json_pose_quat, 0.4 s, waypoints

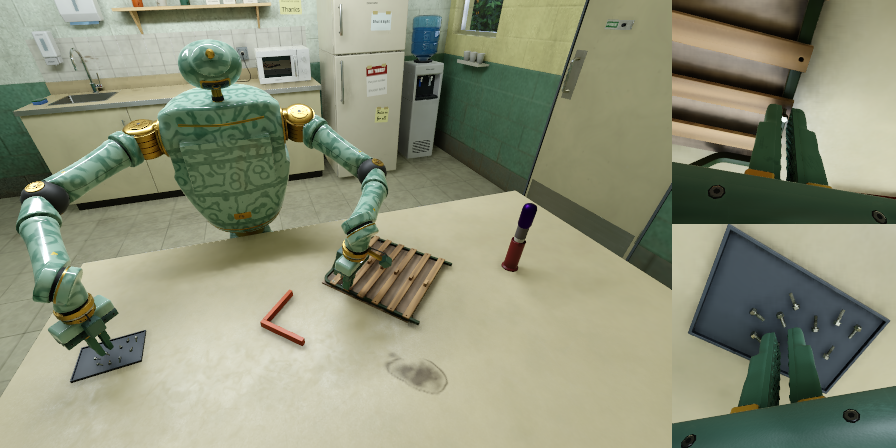R 586 -341 38, 0 0 -100, -75 67 0, 9. L 546 278 41, -14 -12 -98, 67 -75 -1, 6. Base. Camera 1193 99 692, -81 19 -55, 25 97 -3
{"right": {"position": [0.586, -0.341, 0.038], "rotation": [0.001, 0.409, -0.913, -0.002], "gripper": 0.009}, "left": {"position": [0.546, 0.278, 0.041], "rotation": [0.030, 0.930, 0.355, -0.088], "gripper": 0.006}, "base": [0.000, 0.000, 0.000]}

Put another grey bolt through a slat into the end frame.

{"right": {"rotation": [0.002, 0.409, -0.912, -0.003]}, "left": {"position": [0.547, 0.278, 0.040], "gripper": 0.005}}
